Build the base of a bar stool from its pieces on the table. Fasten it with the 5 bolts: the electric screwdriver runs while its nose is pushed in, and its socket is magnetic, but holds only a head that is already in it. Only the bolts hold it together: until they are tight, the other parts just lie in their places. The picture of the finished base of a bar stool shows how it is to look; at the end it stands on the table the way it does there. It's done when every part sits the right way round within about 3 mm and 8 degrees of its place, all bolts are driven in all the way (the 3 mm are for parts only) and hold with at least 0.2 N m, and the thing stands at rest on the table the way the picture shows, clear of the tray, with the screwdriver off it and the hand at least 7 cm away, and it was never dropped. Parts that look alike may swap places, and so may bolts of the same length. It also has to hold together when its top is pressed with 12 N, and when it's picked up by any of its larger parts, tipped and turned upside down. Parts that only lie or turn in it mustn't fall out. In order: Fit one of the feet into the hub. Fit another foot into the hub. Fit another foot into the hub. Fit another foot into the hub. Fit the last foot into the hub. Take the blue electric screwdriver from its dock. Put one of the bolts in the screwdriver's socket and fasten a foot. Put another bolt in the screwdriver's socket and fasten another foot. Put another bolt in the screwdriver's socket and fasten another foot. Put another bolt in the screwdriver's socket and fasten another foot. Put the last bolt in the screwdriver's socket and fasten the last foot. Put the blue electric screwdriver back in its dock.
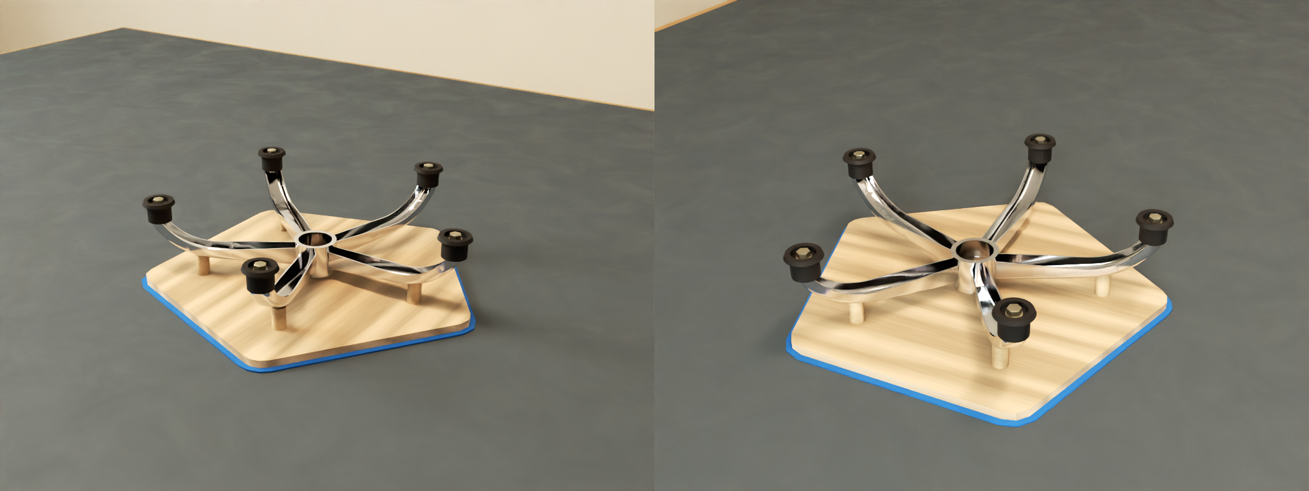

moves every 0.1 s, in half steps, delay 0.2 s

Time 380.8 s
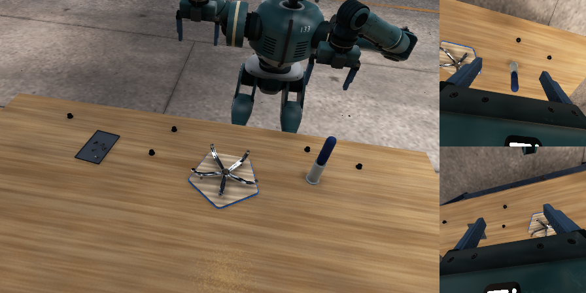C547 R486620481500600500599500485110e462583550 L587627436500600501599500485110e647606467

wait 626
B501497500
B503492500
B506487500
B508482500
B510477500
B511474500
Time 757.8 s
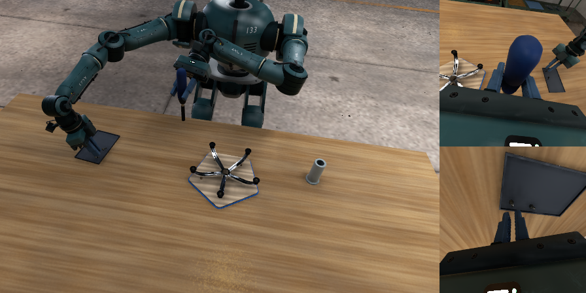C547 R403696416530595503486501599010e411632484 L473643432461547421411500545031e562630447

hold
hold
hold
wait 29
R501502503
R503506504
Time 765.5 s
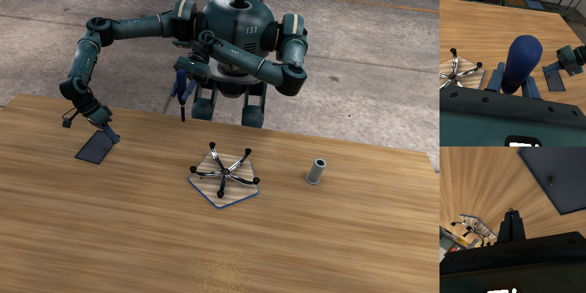C547 R422686423550584480439550561003e394630509 L472644433460547421411500545031e562630447

R583498531434452499500
R585500531432456503500
R585500531429458506500
R584498533428462508500
R582494532429466510500
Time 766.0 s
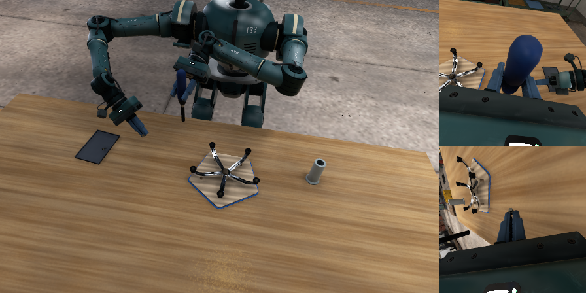C547 R445685432564565460426566488003e389636525 L472644433460547421411500545031e562630447

R581488530427470514500
R577486524427474514500
R566486511433480515500
R551486500447486513500
R534488494465492508500
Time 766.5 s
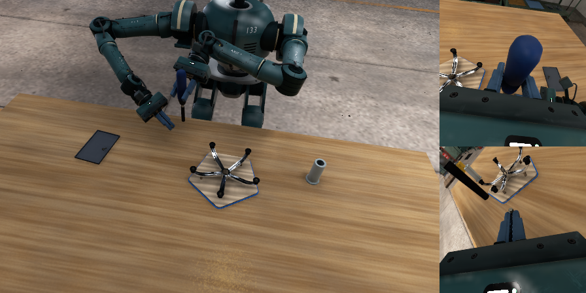C547 R468683440573539445433527431003e388641532 L472644433460547421411500545031e562630447

R519492493480496504500
R508494497492498503500
hold
hold
hold
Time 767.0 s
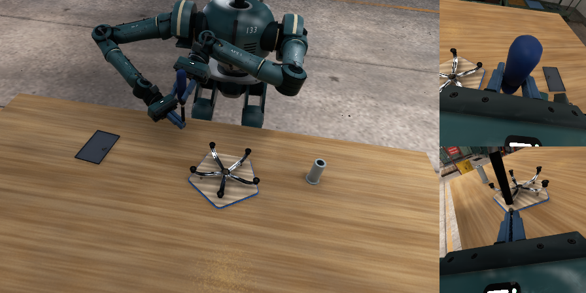C547 R476680439575528440437500422003e389647529 L472644433460547421411500545031e562630447

hold
hold
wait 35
R500498500502500501500
R498494499
R498490499501500503500
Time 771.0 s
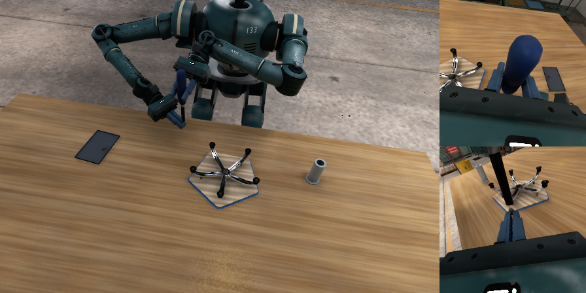C547 R476680439575528440437500422003e389647530 L472644433460547421411500545031e562630447

R499490502
R500490500
R500492500
R500494500
hold
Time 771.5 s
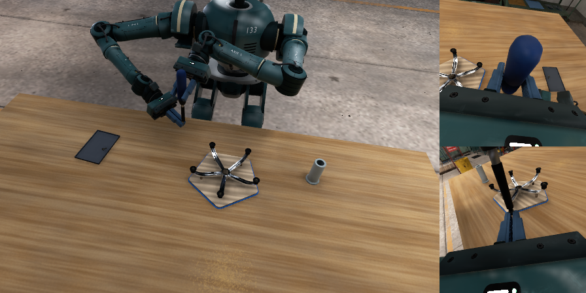C547 R475678439574530440437500422003e389644529 L472644433460547421411500545031e562630447

R503498499
R504496495
R506496496500496500500 L500500500500502500500
R505496498500492500500e501498489 L499500502500508500500
R504494500504486506500 L496500503500516500500
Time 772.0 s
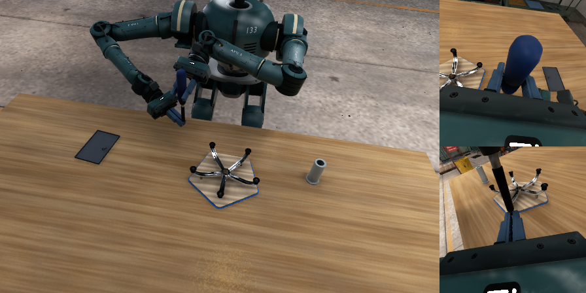C547 R476677439575530441438500422003e389643528 L472644433460547421411500545031e562630447

R500492500507480512500 L496500505501522503500
R499494502510474516500 L494500504501530503500
R497496501511468519500 L493504506502536501500
R497496501510466520500 L493504506502538501500
R497496501507466519500 L492502507502538501500
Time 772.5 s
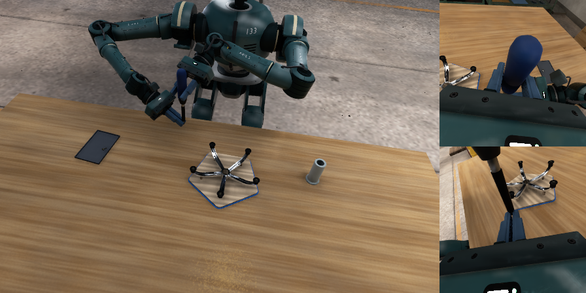C547 R476677439581541458453501412003e389640524 L471643434445547430422501562031e569632446

R497500501504466511500 L494500508502538501500
R500500500501468503500 L495500506502536501500
R501500498498470499500 L495500506502534501500
R501498498498476499500 L496498505502526501500
R500500500500492500500 L499500502502508501500
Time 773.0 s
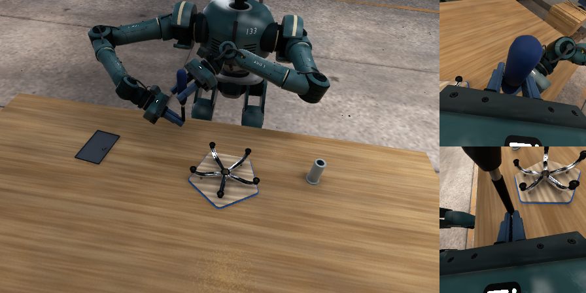C547 R475676439585552486484501401003e392640513 L470644436424547454448500586031e582635445

R500500500500506500500 L500500500502494501500
L500500500
hold
hold
L500500500500498500500
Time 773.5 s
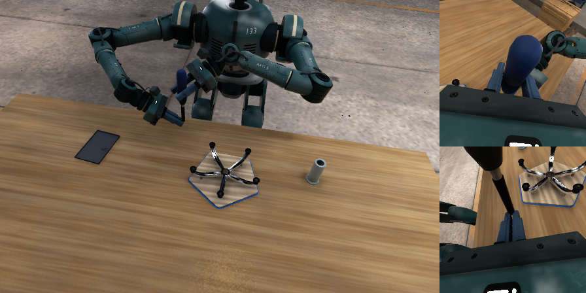C547 R475676439585551490488500401003e393641511 L470644436422547458452500588031e584635445

hold
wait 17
R500500500500500500514
R500500500500500500510
hold
hold
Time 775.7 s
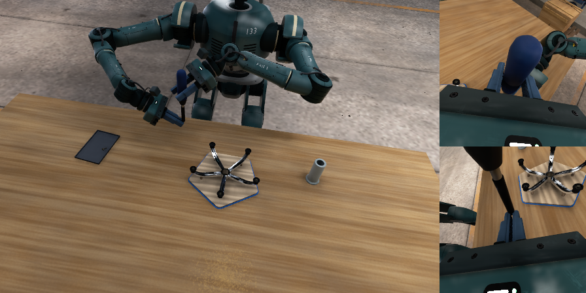C547 R475676439585552490488500401003e393641511 L470644436423547457452500588031e584635445

L502496501
L499492502
L499488502
L499484502
L503482499
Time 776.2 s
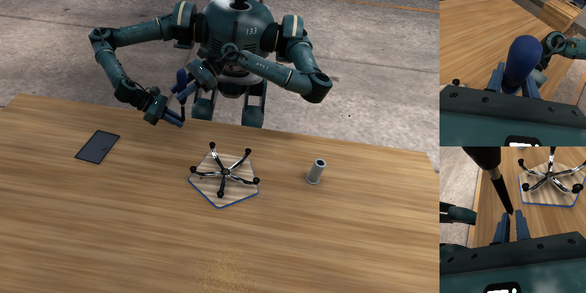C547 R475676439585551490488500401013e393641511 L470643436423547458452499588031e584635445

L508478497
R502500501 L521478492499496502500
L537482487500494500500
R505500504501502498500 L559490479500492500500
R509500509500504496500 L577500473500490500500
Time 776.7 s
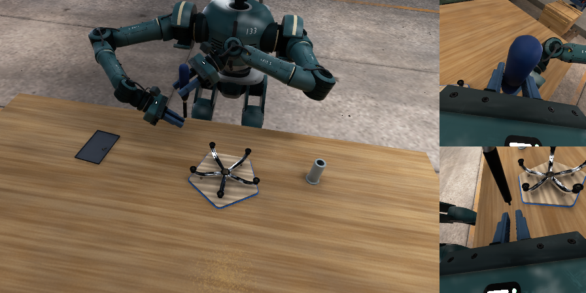C547 R475676439585551490488500401013e393641511 L473638435423547456450499587031e585632445

R518500513497506492500 L585508470500488500500
R523502517497506488500 L589512467500488500500
R525504521498508486500 L591512466500488500500
R528504520498508486500 L596512466500488500500
R528502520496508485500 L598512467500486500500
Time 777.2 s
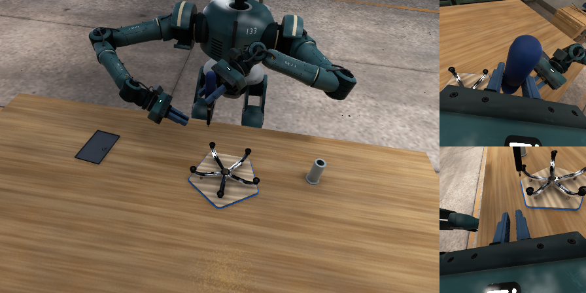C547 R480677442588545485484500401013e393642513 L495639426428546449442499581031e604634449

R529500518495508487500 L594510470500488500500
R530498521496508485500 L589516471500488500500
R528500520496508485500 L580526472500488500500
R526502519497506488500 L562534476500490500500
R524502516499506488500 L541534484501492498500
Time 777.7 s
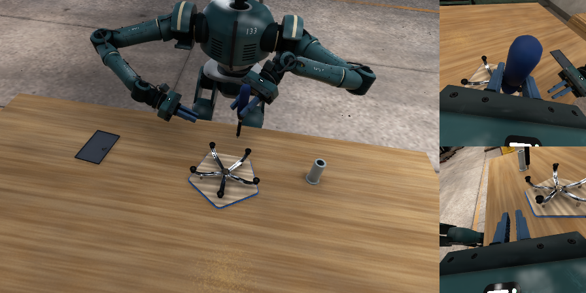C547 R488677448592532477476500403013e391646518 L521644417434546440432499574031e626637462

R521502512498506490500 L524530491501492498500
R514502509498504495500 L511520496500496500500
R506500505499502497500 L504510500
R501500503
hold
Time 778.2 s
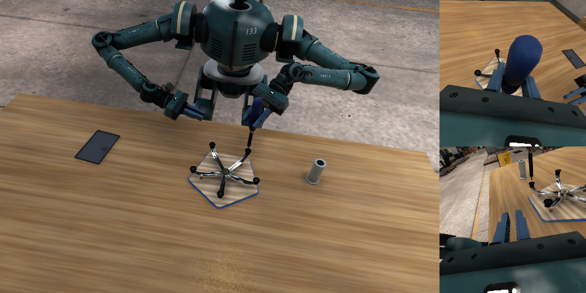C547 R493678451593524472471500404013e392650520 L529651414438546436428499569031e634640469

L500500500
hold
hold
hold
hold
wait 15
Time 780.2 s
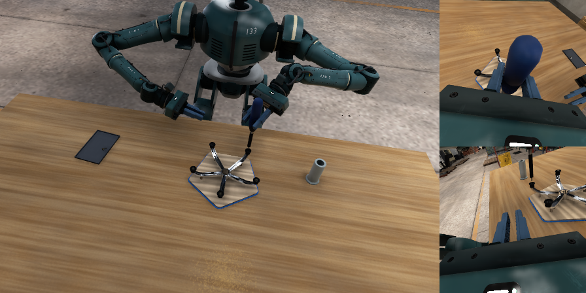C547 R493678452593523472471500404013e392650521 L529652414438546436428499569031e634640469

hold
hold
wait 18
L500500500
L500502500
L500506500
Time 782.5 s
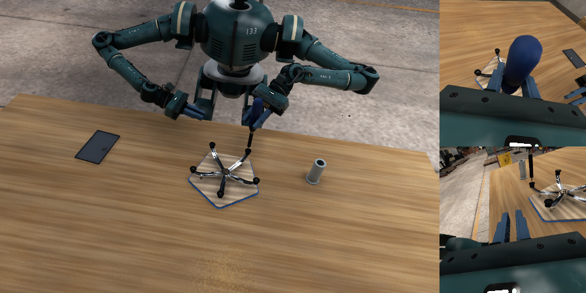C547 R493678452593523472471500404013e392650521 L529652414438546436428499569031e634640469

L500506500
L502504501
L502504501
L499504502
L500504500
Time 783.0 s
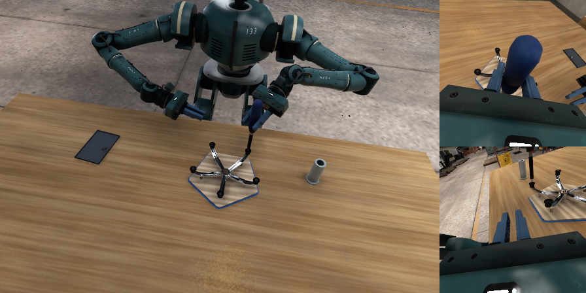C547 R493678452593523472471500404013e392650521 L529653414438546436428499569031e634641469

L500506500
L502506501
hold
hold
hold
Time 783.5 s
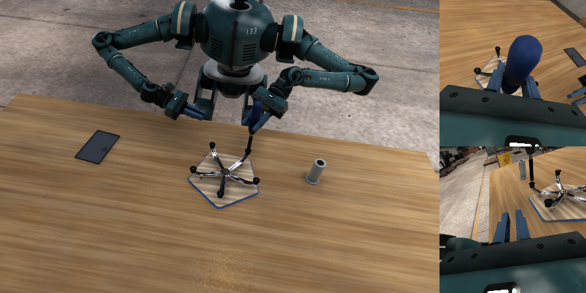C547 R493678452593523472471500404013e392650521 L529655414438546436428499569031e634642469

hold
Le498510499
hold
hold
hold
hold
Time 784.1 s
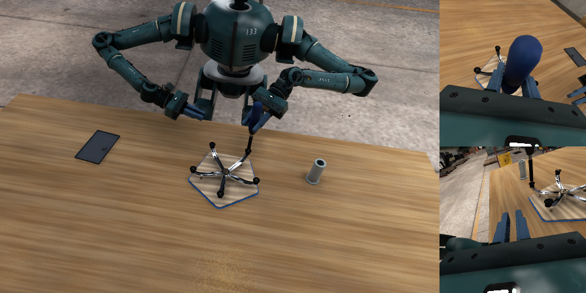C547 R493678452593523472471500404013e391650521 L529655414438547437428499569031e634643469

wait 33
L500504500
L498508499
L498512499
L500512500
L500514500
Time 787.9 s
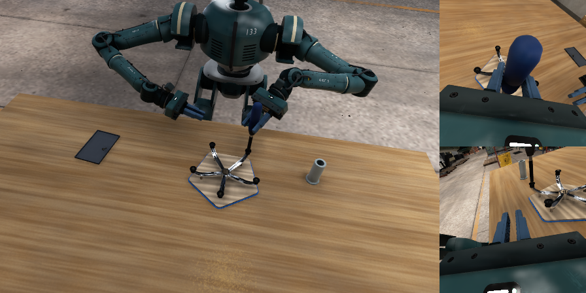C547 R493678452593523472471500404013e391650521 L529656414438546436428499569031e634644469

L499516497
hold
L499512497
hold
R501500498 L499512497
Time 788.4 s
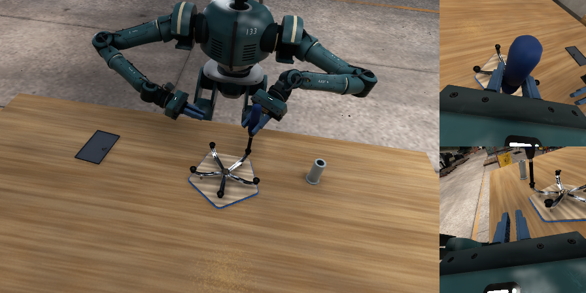C547 R493678452593523471471500404013e392650521 L529657414438547437428499569031e634644470

L499514497
hold
hold
L499514497
hold
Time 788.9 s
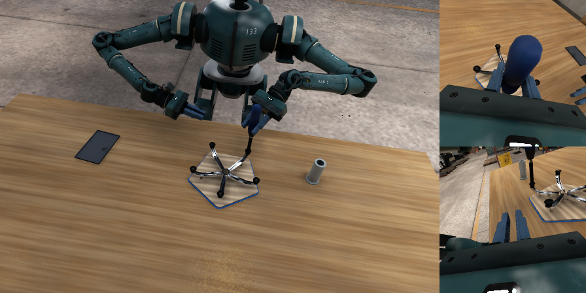C547 R493678452593523472471500404013e392650521 L529658414438546436428500569031e634645470

hold
L499514497
hold
hold
L499514497
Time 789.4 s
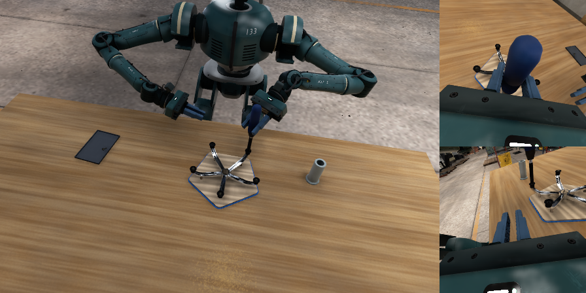C547 R493678452593523472471500404013e392650521 L529658414438546436428500569031e634645470

hold
L499514497
hold
L499514497
hold
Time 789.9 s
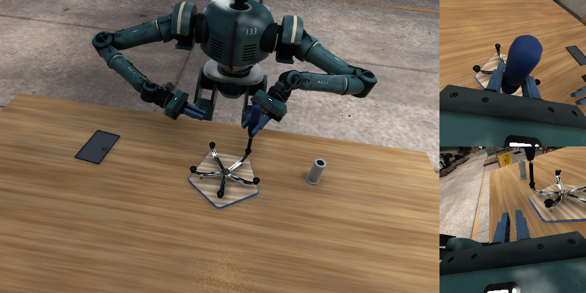C547 R493678452593523472471500404013e392650521 L529658414438546436428500569031e634645470

L499514497
hold
L499514497
hold
hold
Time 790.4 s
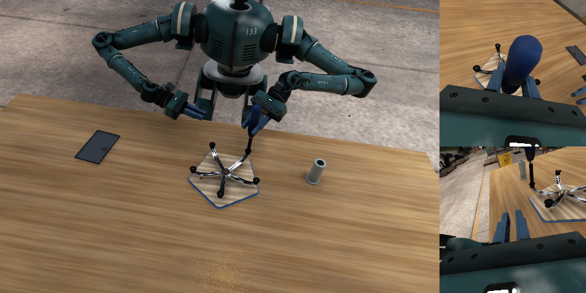C547 R493678452593523471471500404013e392650521 L529659414438546436428500569031e634645470

hold
hold
Le499516502
hold
hold
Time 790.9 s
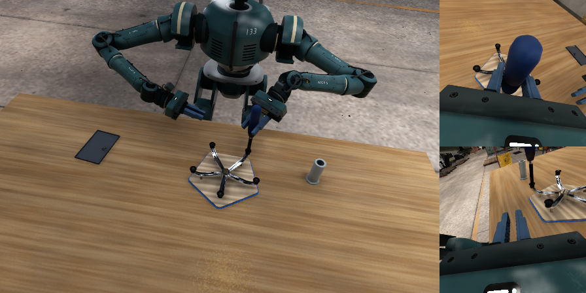C547 R493678452593523471471500404013e392650521 L529659414438546436428500569031e634645470

hold
hold
hold
hold
hold
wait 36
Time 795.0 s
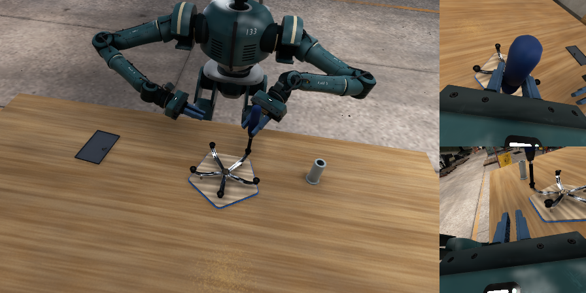C547 R493678452593523472471500404013e392650521 L529659414438546436428500569031e634646470

hold
hold
hold
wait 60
R496498498504500500500
R490492498510502502496 L499512497
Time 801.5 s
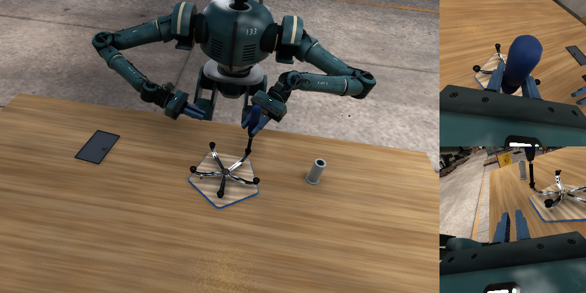C547 R493678452593523472471500404013e392650521 L529659414438546436428500569031e634646470

R477486493522506506500 L499508497
R459484489535510510500e491450509 L500502496
R435488482547516513500 L501494498
R419500479553520514500 L500490500
R407506476557524516500 L500484500
